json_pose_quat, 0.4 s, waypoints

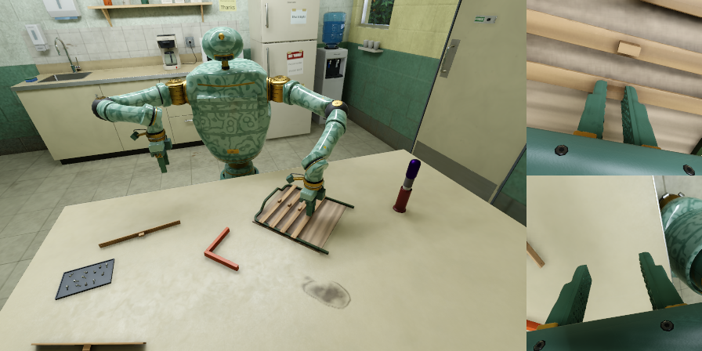R 429 -237 172, 0 -1 -100, -98 -17 1, 50. L 565 340 37, 0 0 -100, -84 54 0, 17. Base. Camera 1297 188 692, -83 -3 -55, -1 100 -3
{"right": {"position": [0.429, -0.237, 0.172], "rotation": [0.004, 0.766, -0.643, 0.000], "gripper": 0.050}, "left": {"position": [0.565, 0.340, 0.037], "rotation": [0.003, -0.478, 0.878, 0.001], "gripper": 0.017}, "base": [0.000, 0.000, 0.000]}

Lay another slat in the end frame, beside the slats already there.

{"left": {"position": [0.565, 0.340, 0.034], "gripper": 0.011}}
